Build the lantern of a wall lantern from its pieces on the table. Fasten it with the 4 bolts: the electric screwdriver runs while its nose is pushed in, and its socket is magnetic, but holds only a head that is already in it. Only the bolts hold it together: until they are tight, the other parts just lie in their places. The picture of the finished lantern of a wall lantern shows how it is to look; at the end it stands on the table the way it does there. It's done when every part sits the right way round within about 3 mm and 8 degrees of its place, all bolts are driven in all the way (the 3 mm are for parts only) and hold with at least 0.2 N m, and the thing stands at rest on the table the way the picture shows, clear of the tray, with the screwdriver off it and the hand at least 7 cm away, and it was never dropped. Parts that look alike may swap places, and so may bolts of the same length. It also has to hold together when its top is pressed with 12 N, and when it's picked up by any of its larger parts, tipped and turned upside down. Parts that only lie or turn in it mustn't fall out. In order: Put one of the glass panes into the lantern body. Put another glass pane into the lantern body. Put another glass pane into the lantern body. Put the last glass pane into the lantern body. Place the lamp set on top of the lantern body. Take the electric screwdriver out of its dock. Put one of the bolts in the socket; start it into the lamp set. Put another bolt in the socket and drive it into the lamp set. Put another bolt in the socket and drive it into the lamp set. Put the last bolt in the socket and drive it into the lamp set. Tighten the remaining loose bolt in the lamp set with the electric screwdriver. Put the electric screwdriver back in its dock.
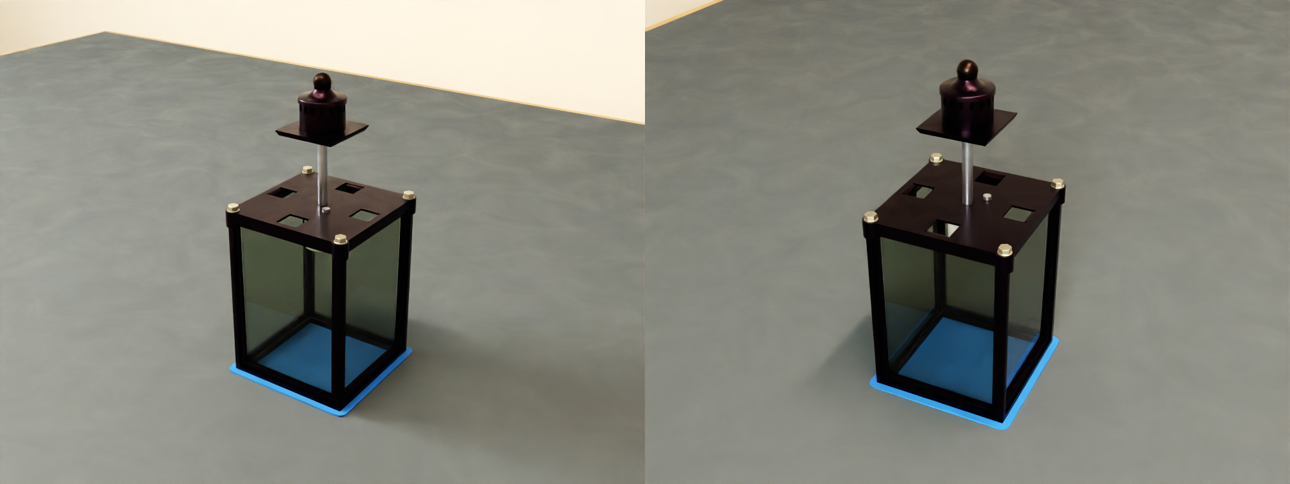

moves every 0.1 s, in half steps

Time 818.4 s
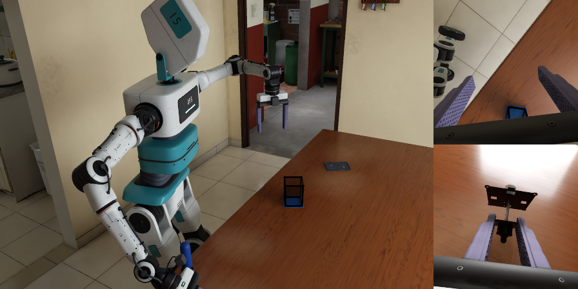C525 R499727450582552477473500404035e407634497 L556682677500600500598500521110e518621742

R500482500
R500492500
hold
hold
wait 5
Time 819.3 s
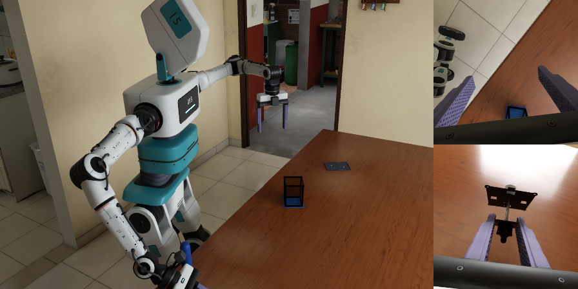C525 R499725450582552477473500404035e406632497 L556682677500600500598500521110e518621742

hold
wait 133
R504496502502498499500
R518490509510494493500
R535482519518490487500
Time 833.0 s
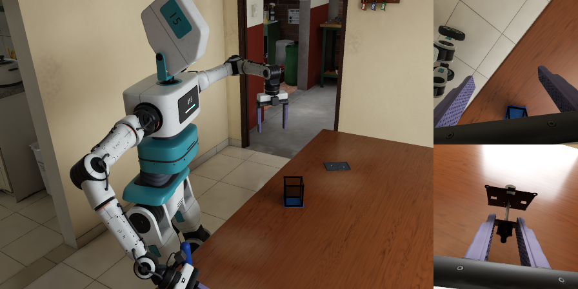C525 R501724451584551480475503403035e406633497 L556682677500600500598500521110e518621742

R549472532527486483500
R558466545535484483500
R564464560540482487500
R566460574540480491500
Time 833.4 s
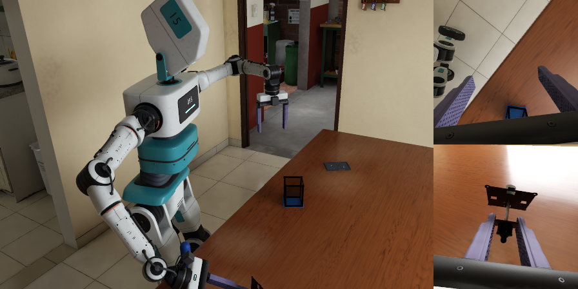C525 R513717461590543503489530405035e410637496 L556682677500600500598500521110e518621742

R563460583539482500500
R556464588536484506500
R552466588534486510500
R547466589532488514500
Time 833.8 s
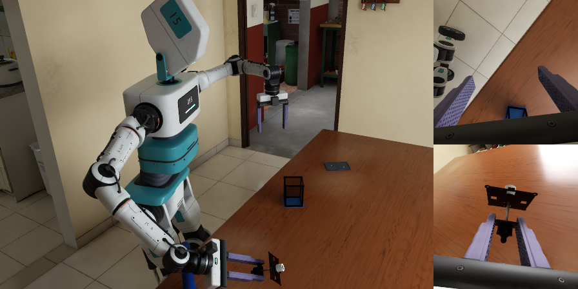C525 R526709480587542526498554416035e414639496 L556682677500600500598500521110e518621742

R544470591530490518500
R540474592529490521500
R537478591528492522500
R537478591524496524500e531492495
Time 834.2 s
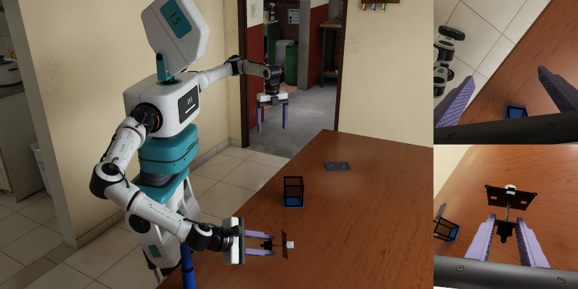C525 R535703501577548542494571430035e418638495 L556682677500600500598500521110e518621742

R535480592524498527500
R534480594523498530500
R531482593523500533500 L500500500
R531478593522502531500
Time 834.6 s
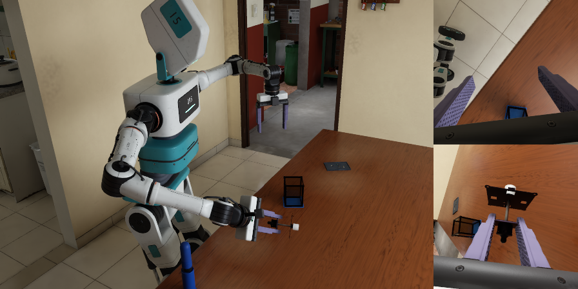C525 R542699521565556552478579442035e427637494 L556682677500600500598500521110e518621742

R530480596520504532500
R530484599520504535500
R531484598521506537500
R529484597521508537500e577480512
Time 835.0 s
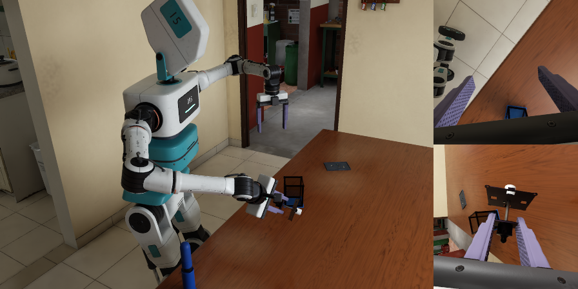C525 R549695543551563559455578455035e442635496 L556682677500600500598500521110e518621742

R525486595518508536500
R523486596519508538500
R524490598519510538500
R525496599517512539500
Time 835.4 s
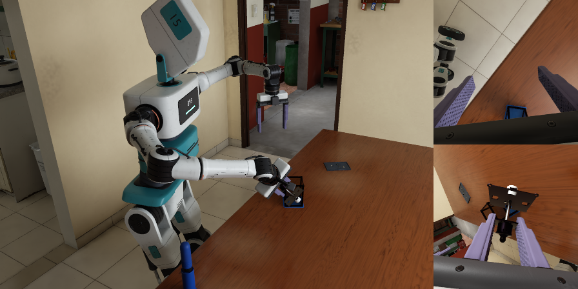C525 R554693565535567565432566469035e459631501 L556681677500600500598500521110e518622741

R527496598519514541500
R526494597519516541500
R526496597517516542500
R528496595518516543500
